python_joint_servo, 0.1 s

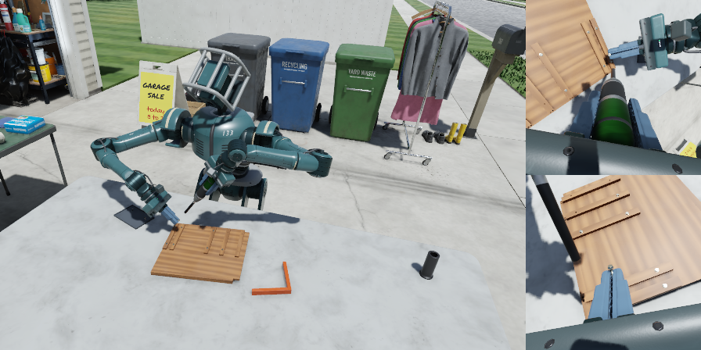R joints 75 49 -85 111 -75 49 -38, 419 -46 83, 0 72 -70, 100 0 0, 2. L joints 102 51 -82 116 -61 70 -142, 388 76 242, 0 -57 -82, -47 -73 51, 35. Torso joints 282. Base. Camera 1360 533 930, -83 -21 -51, -27 96 4
right.servo_j([1.313, 0.856, -1.481, 1.945, -1.303, 0.853, -0.671])
right.gripper.move(0.002)
left.servo_j([1.780, 0.884, -1.427, 2.018, -1.070, 1.226, -2.474])
left.gripper.move(0.035)
torso.move(0.282)
base.move(0.000, 0.000, 0.000)

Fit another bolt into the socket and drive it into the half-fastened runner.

right.servo_j([1.314, 0.887, -1.491, 2.024, -1.343, 0.832, -0.610])
right.gripper.move(0.000)
left.servo_j([1.780, 0.886, -1.425, 2.018, -1.067, 1.226, -2.474])
left.gripper.move(0.000)
